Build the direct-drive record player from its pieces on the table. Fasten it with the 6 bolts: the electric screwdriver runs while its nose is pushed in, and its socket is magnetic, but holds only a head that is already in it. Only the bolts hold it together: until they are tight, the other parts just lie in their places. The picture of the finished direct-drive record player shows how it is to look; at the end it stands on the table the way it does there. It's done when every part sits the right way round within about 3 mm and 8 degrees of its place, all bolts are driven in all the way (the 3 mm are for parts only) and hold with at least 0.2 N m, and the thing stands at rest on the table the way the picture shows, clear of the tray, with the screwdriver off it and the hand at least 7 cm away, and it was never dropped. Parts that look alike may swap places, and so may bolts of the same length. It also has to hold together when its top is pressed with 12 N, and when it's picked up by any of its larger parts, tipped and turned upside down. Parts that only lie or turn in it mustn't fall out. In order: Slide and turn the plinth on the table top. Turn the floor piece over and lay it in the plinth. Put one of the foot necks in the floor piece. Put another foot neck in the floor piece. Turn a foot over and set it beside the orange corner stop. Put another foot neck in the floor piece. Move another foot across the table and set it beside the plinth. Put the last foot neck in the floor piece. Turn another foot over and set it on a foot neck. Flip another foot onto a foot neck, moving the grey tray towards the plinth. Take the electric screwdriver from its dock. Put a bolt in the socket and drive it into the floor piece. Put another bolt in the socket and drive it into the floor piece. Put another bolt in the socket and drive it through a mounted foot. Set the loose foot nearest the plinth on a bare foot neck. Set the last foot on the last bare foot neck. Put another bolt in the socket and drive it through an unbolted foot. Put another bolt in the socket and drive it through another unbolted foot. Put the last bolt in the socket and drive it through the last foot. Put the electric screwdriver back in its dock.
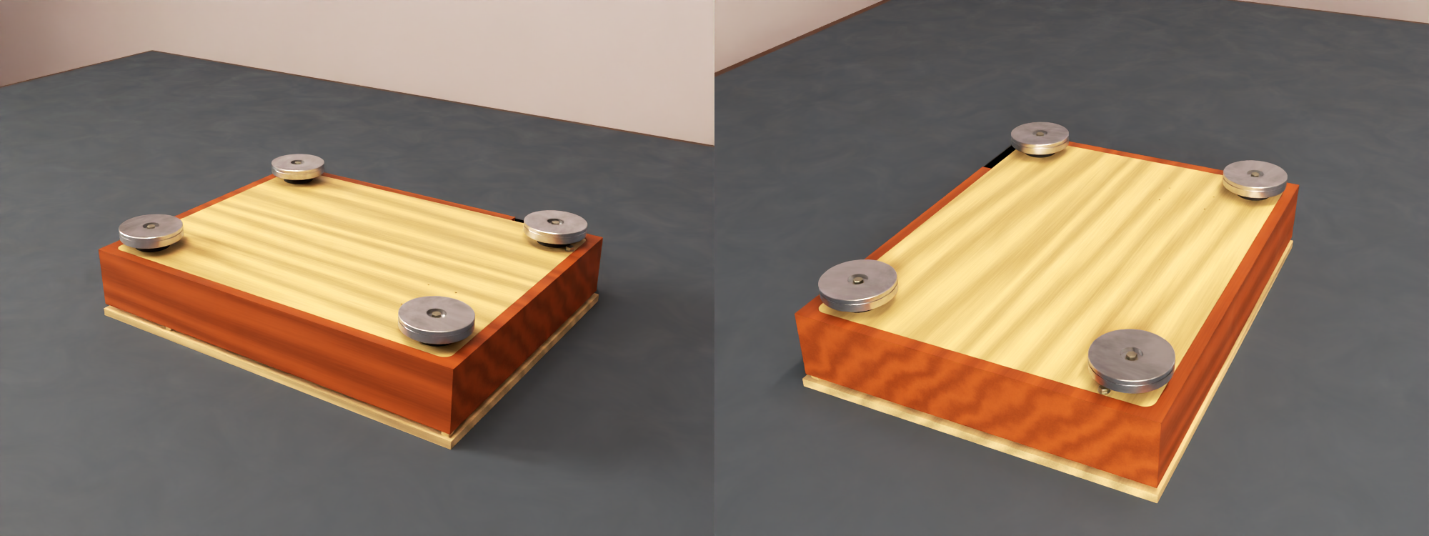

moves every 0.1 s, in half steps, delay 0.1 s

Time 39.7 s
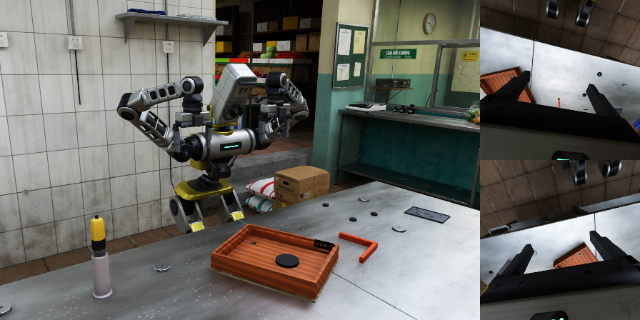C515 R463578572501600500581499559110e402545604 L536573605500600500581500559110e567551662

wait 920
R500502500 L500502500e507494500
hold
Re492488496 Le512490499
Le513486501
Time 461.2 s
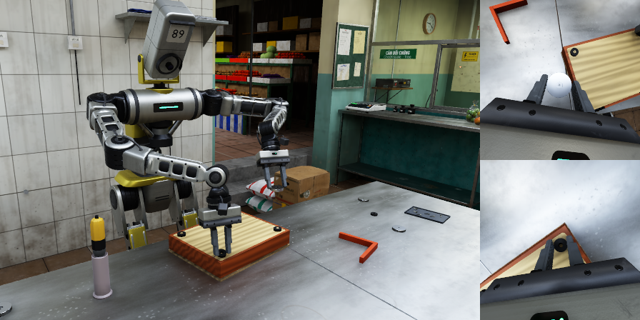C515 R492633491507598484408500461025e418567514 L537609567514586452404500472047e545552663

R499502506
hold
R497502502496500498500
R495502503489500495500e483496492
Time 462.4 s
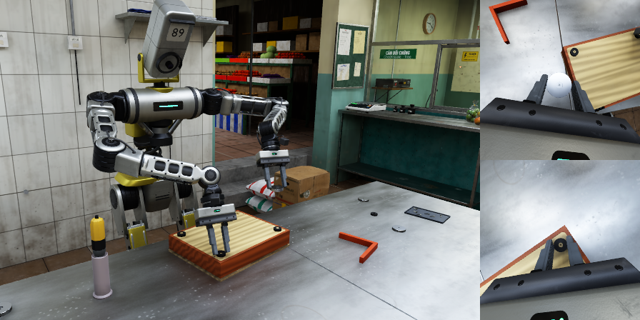C515 R491634492520587454408501461025e411568512 L537609567514586452404500472047e545551663

R499504498
hold
hold
hold
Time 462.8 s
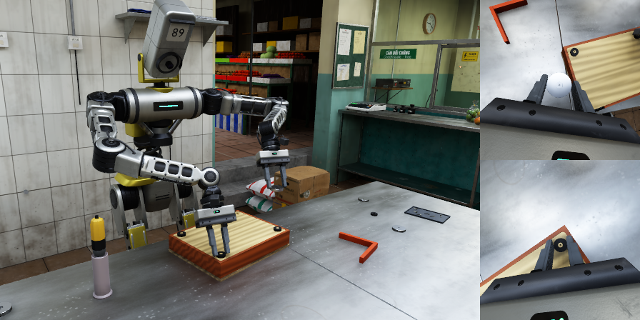C515 R491634492520587455408501461025e411569512 L537609567514586452404500472047e545551663

hold
hold
R499500498498500501515
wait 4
R500500500
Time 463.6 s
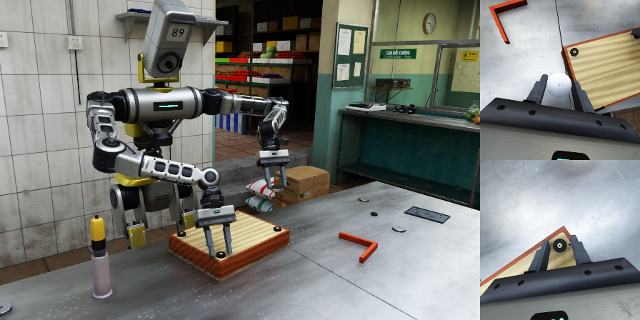C515 R491634491520587454408500461040e411568512 L537609567514586452404500472047e545551663

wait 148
R497488499
R492462496
R486434493
R481414493
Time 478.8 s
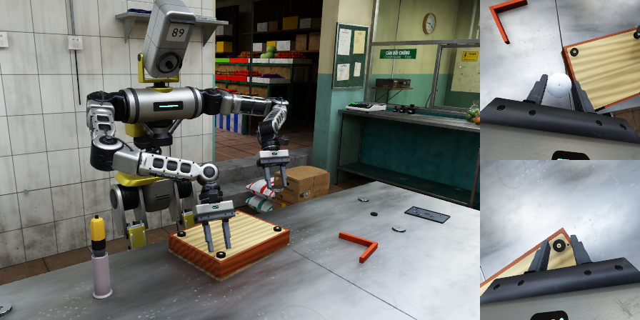C515 R489626491520586454408500461040e408565509 L537609567514586452404500472047e545551663

R478404493
R477402494
R476404492
R476402492e478448486
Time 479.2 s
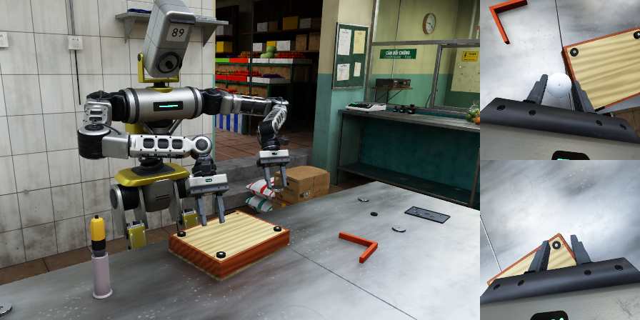C515 R484605489520586454408500461040e402555505 L537609567514586452404500472047e545551663

R472404490501500502504
R460412484
R440430475
R422458470500502500500
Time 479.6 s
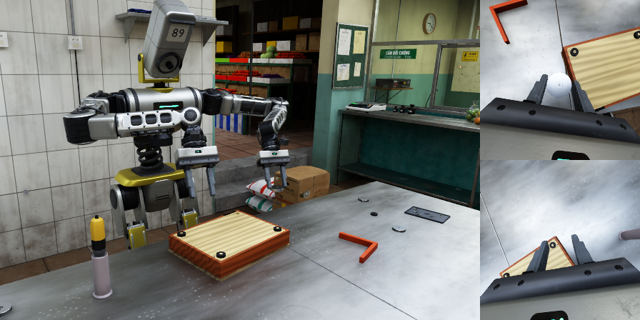C515 R475586486520587454408500461044e393546503 L537609567514586452404500472047e545551663

R408484468500502500505
R404496466
R404500466500502500504
R406502467
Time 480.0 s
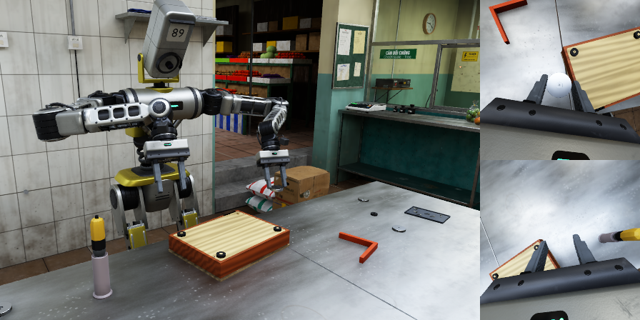C515 R455584479520586454408500462053e373546503 L537609567514586452404500472047e545551663

R404502468501502502504
R404500466501502502500
R403500464500504500504e414490534
R402502465 Le500504500
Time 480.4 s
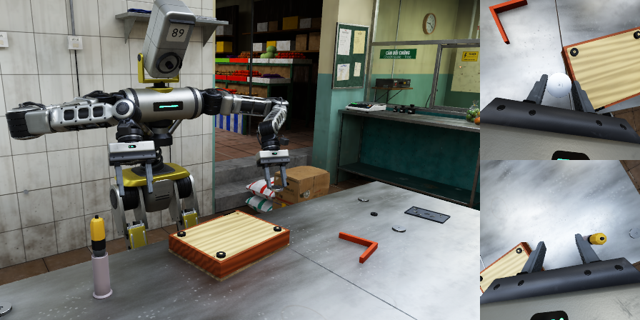C515 R434584471519587454407500464061e353545509 L537609567514586452404500472047e545551663

R400502466500502500503e419494545
R401500468
R402496469500502500504
R402500469
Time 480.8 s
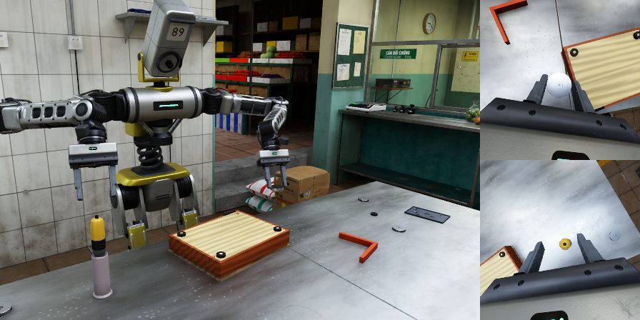C515 R412584464518587453406501465068e336544519 L537609567514586452404500472047e545551663

R404498466500502500504
R404498466
R403500467500502500504
R401502468e467500541
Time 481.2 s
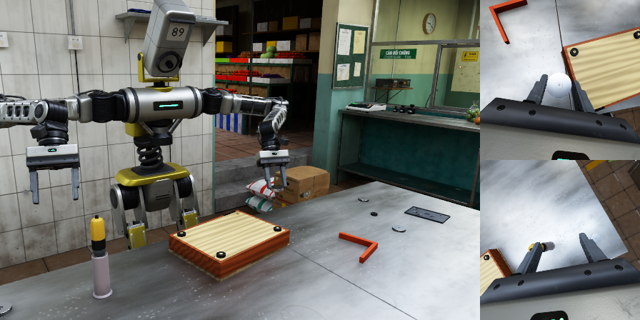C515 R391584457518587453406501466076e326542530 L537609567514586452404500472047e545551663

R407512469500502500500
R416532472
R433556475
R453580481
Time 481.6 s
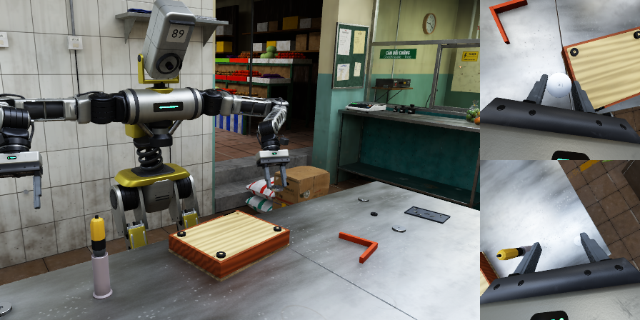C515 R372591451518587453406501466076e322541536 L537609567514586452404500472047e545552663

R471594489498502501505
R480602492
R484602494500500500500
R484602494
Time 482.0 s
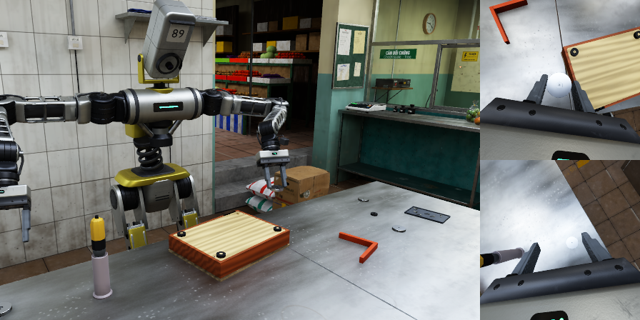C515 R367612448517587453406501467081e323542534 L537609567514586452404500472047e545552663

R482602495
R481600496
R482590498500500500503
R486570497
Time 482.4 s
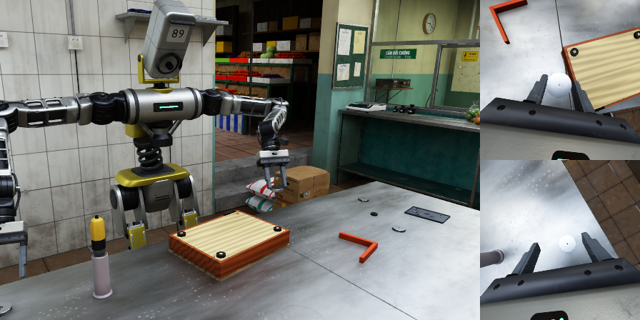C515 R363634447517587453406501467084e328547528 L537609567514586452404500472047e545552663

R491546497500500500494e518510480
R496520498
hold
R498500501
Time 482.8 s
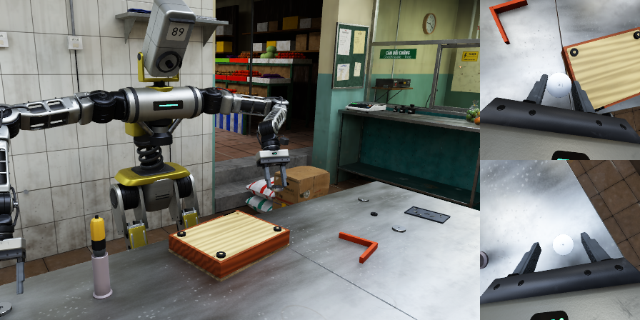C515 R362640447517587453406501467078e330548526 L537609567514586452404500472047e545551663

hold
hold
hold
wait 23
R499506498498502501485
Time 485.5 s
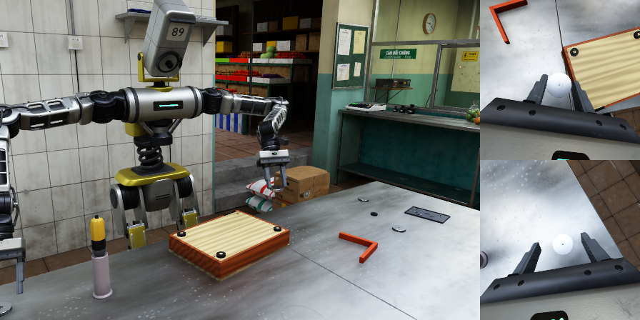C515 R362640447517587453406501467078e330548526 L537609567514586452404500472047e545551663

R498520497
R498530497500500500490
R498530497
R499524498
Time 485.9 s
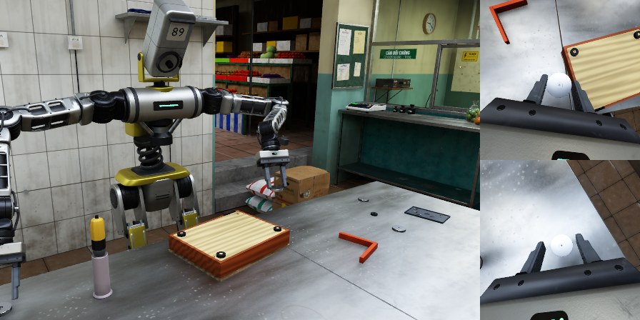C515 R361644446517586453405500468060e332551524 L537609567514586452404500472047e545551663

R500520500
R500514500
R500506500
hold
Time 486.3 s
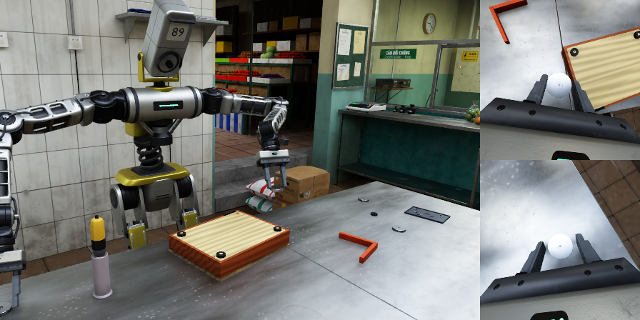C515 R361648446517586453405500468060e334552523 L537609567514586452404500472047e545551663

R500500500500500500460
R500500500500500500460
R499500498500500500490
R500500500500500500490
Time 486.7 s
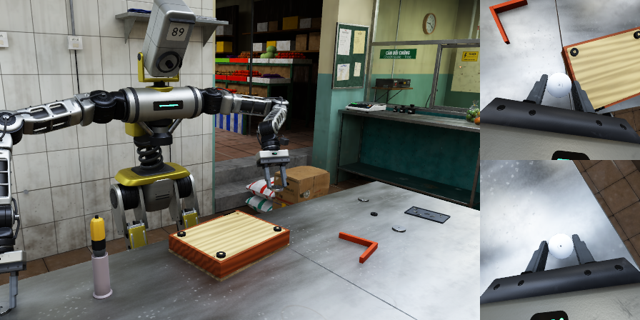C515 R361648446517586453405501468047e334552523 L537609567514586452404500472047e545551663

R500500500500500500490
hold
hold
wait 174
R500494500
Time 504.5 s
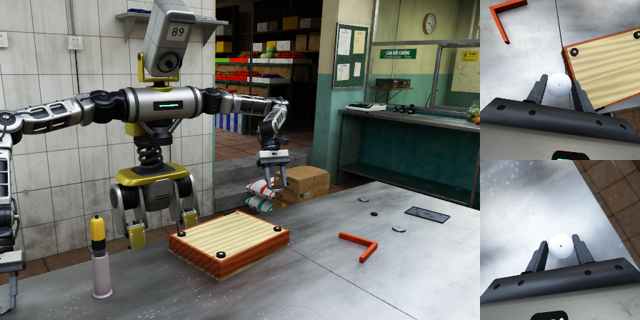C515 R361648446517586453405501467047e334552523 L537609567514586452404500472047e545551663

R504468502
R508438504
R509414506
R510404508
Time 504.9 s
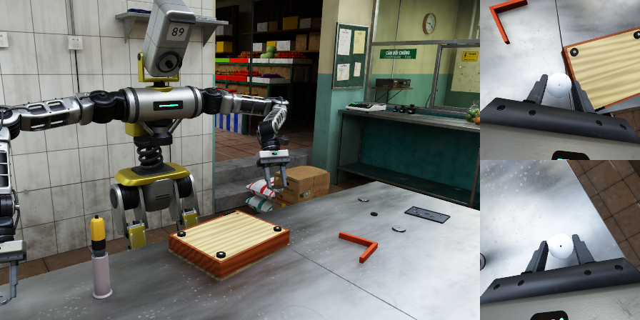C515 R363636447517586452405500468047e329547527 L537609567514586452404500472047e545551663

R510402508
R509402506
R509400506
R512400507
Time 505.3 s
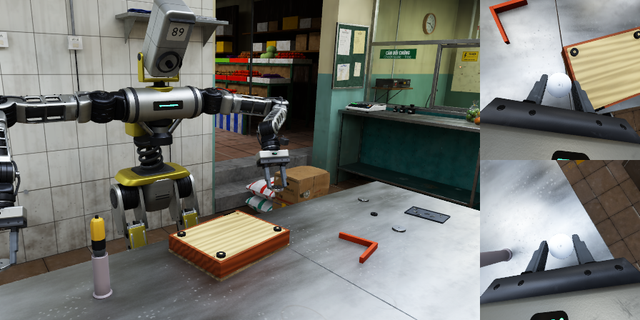C515 R365614449517586452405500467047e323541534 L537609567514586452404500472047e545551663

R513402508
R516404509
R519404507
R529408504500498500500
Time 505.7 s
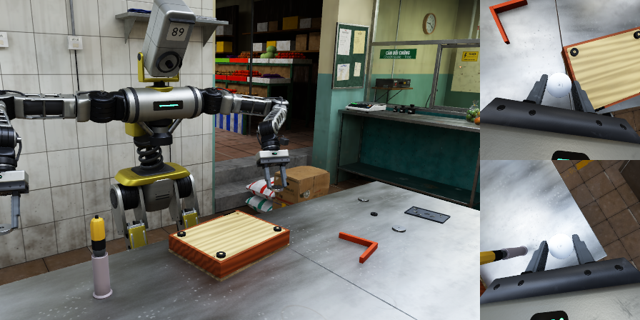C515 R368593450517586453406500467047e321538538 L537609567514586452404500472047e545551663

R554430497500490500500
R578454491500480500500
R593478483500476500500
R599492482500476500500
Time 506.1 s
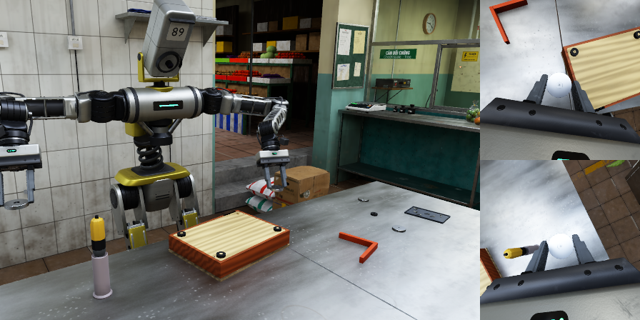C515 R383581449523586455410500456047e326541530 L537609567514586452404500472047e545551663

R600500481500474500500
R601502485500474500500e554512447
R600500502500474500500
R595498523499474498500
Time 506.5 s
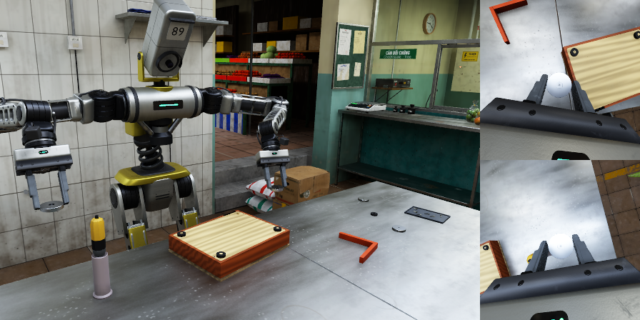C515 R405581446530587461421500439047e338544518 L537609566514586452404500472047e545550663

R579500553499476498500
R560502578500480500500
R549502590500484500500
R545500592500484500500
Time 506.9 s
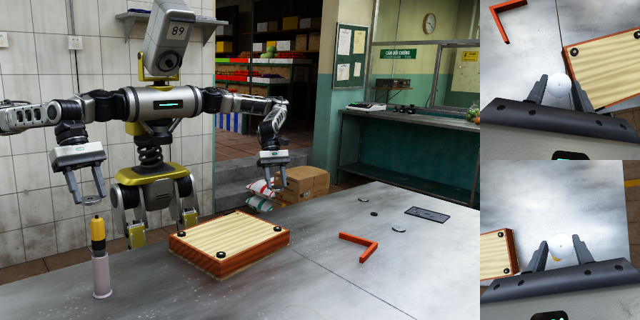C515 R420582461536586465431500428047e339545518 L537609567514586452404500472047e545550663

R543500592502484499500
R540502591502484499500
R542508590500482500500
R544520586501484502500
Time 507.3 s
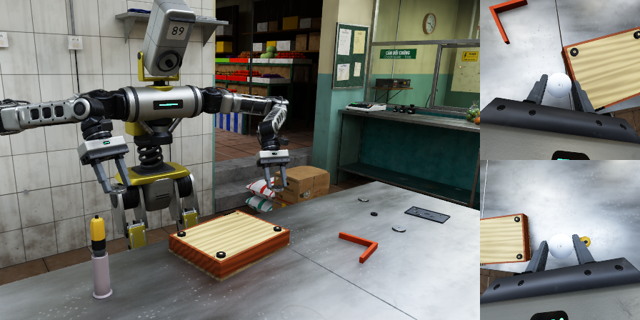C515 R429582481541586470441500419047e338545518 L537609567514586452404500472047e545550663

R539550568503490501500e515508490
R532578544 Le500504500
R522592526e513522491
R516592516500498500500
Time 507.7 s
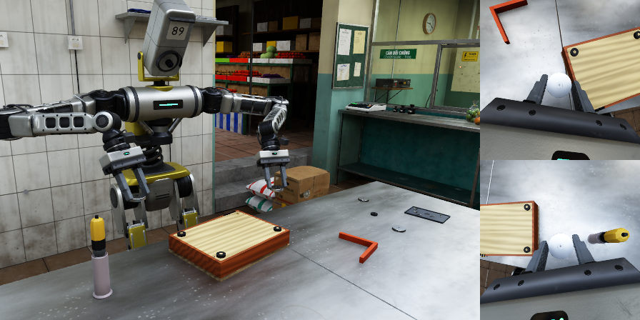C515 R436598492541587473444501417047e342549516 L537609567514586452404500472047e545551663

R511572509
R507554507
R502526503
hold
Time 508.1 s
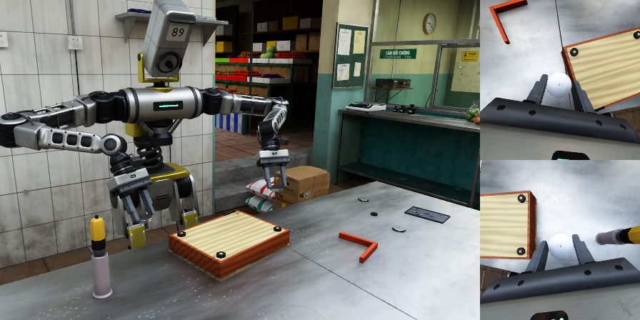C515 R438609494542587473445500417047e344553515 L537609567514586452404500472047e545551663

hold
hold
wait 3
B500500499
R497500499 L498500497 B500500495
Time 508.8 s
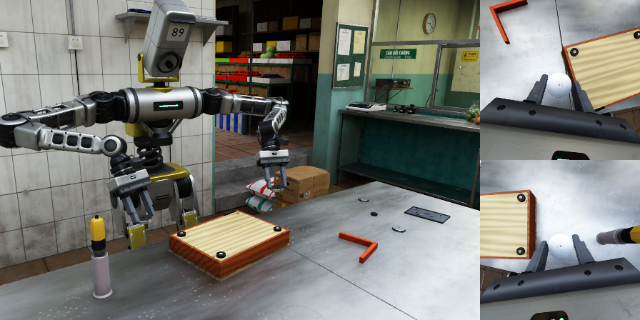C515 R438609494542587473445500417047e344553515 L537609566514586452404500472047e545551663

R490500499500502500500 L496500491500502500500 B500500489
R482500498500504500500 L492500484500504500500 B500500482
R476500497500506500500 L488498479500506500500 B500500475
R473500496500506500500 L489498476500506500500 B500500468
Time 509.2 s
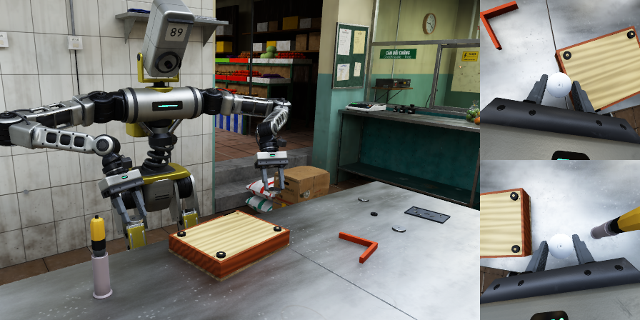C515 R428609493539587469438500421047e336552521 L532609558510586451402500480047e548552653

R473500499500506500500 L487500477500506500500 B500500462
R474500501500506500500 L485500478500506500500 B500500456
R475500502500506500500 L487500480500506500500 B500500450
R477500501500506500500 L485500481500504500500 B500500445
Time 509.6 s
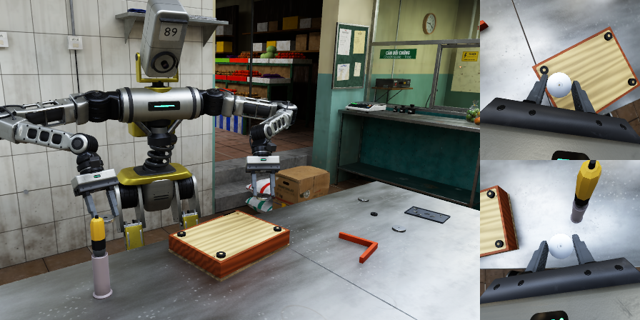C515 R406609494533587463425500433047e320550537 L520609539501587450400500498047e551553631

R478500503500506500500 L486500483500504500500 B500500440
R479500505500504500500 L485498486500504500500 B500500435
R482500505500504500500 L487498487500504500500 B500500431
R483500507500504500500 L485500488499504498500 B500500428
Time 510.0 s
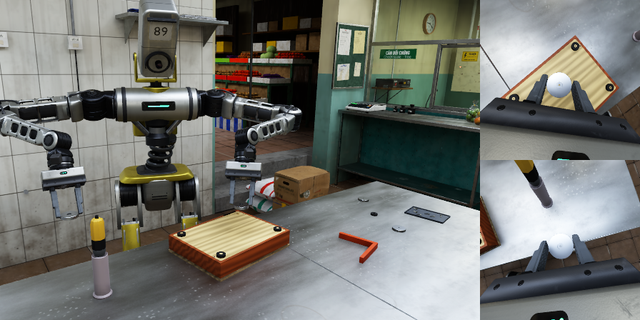C515 R377609501524587456412500453047e304548562 L499609519490587451402500520047e549554601

R484500506500504500500 L486500490500504500500 B500500425
R487500506 L488500493500504500500 B500500422
R489500505500502500500 L489500495 B500500419
R490500507500502500500 L491500497500502500500 B500500418
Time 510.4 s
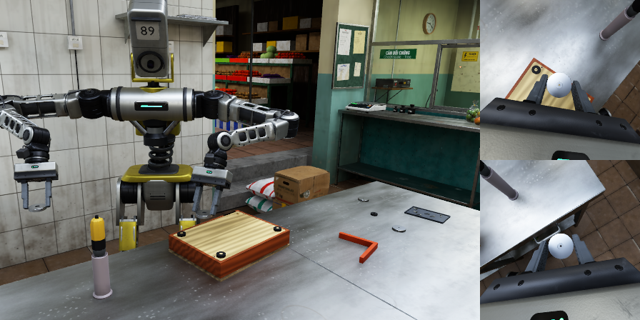C515 R348609516512587451403500477047e293547594 L470609502478587455411500545047e540555569

R492500506500502500500 L492500496500502500500 B500500417
R495500503500502500500 L493498497 B500500416
B500500416
B500500417
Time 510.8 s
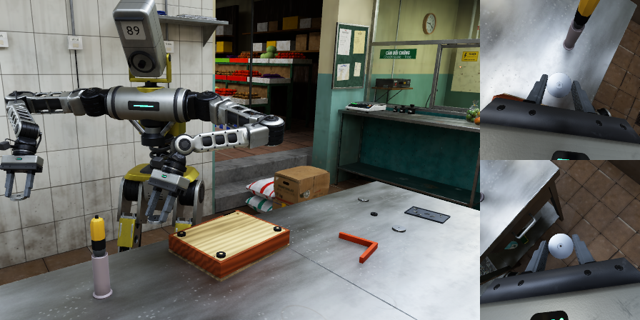C515 R323609540499587450400500503047e291546629 L437609493467587463426500567047e522555540

B500500418
R502500499 L503500501 B500500420
R502500496 L506500501 B500500422
R504500492500498500500 L509500499 B500500424
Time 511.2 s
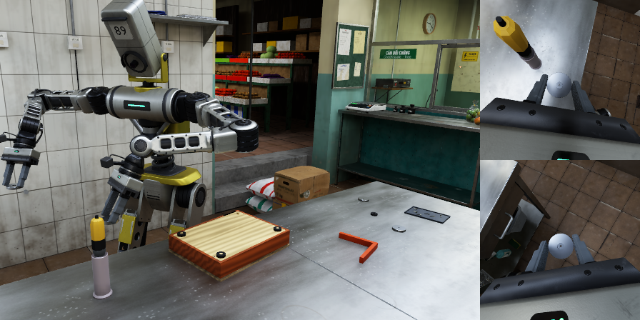C515 R307609566486587452404500528047e297546661 L406609494459587472444500583047e500555518

R504498492 L511500498500498500500 B500500428
R505498489500498500500 L511500498500496500500 B500500432
R505500487500496500500 L513500498 B500500436
R504500485 L517500496500496500500 B500500440
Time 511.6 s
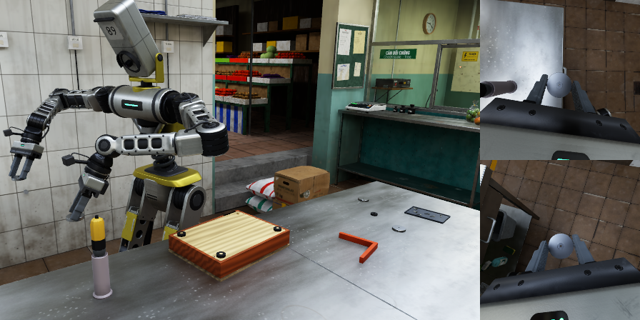C515 R299609589478586455411501545047e307547684 L382609499454587480461500592047e479555504

R503500483500496500500 L518498495500496500500 B500500446
R505500482500496500500 L517498493500496500500 B500500451
R505500479500496500500 L519500492500496500500 B500500457
R503500479500494500500 L520500491500494500500 B500500463
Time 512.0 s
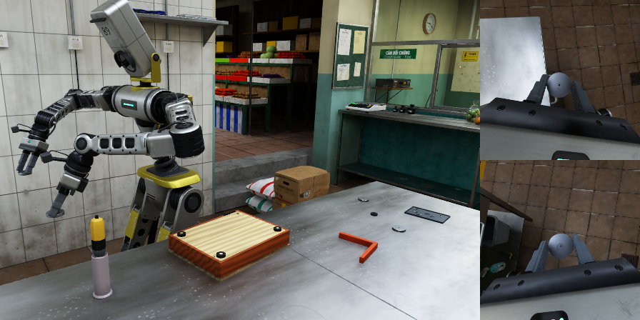C515 R296609604472587458417501556047e316549698 L368609505452587486473500596047e465554498

R503500476500494500500 L522500490500494500500 B500500469
R503500476500494500500 L522500490500494500500 B500500476
R504498473500494500500 L522500490500494500500 B500500482
R502498474500494500500 L524500489500494500500 B500500489
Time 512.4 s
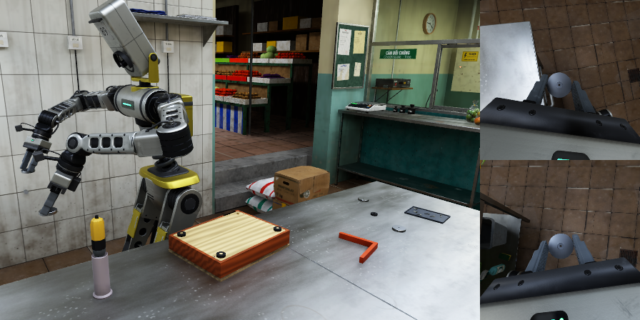C515 R296609608471587459419501559047e320551702 L364609507452587487475500597047e460553495

R502500474500494500500 L524500489500496500500
R504500473500494500500 L524500489500496500500
R503498479 L519500489500496500500
R501500490 L510500493500496500500
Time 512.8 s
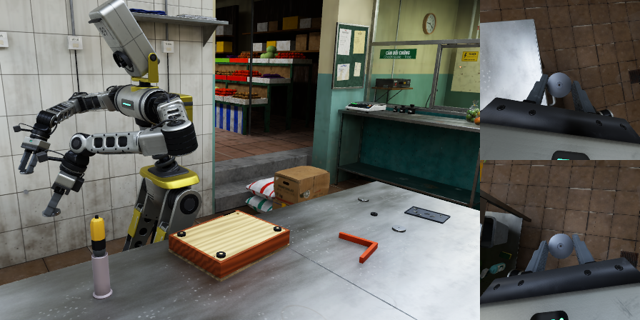C515 R296609604473587458417501556047e317553698 L368609505452587486473500596047e464552496

R501500497
R502500499500498500500
hold
R499500498 L503500501
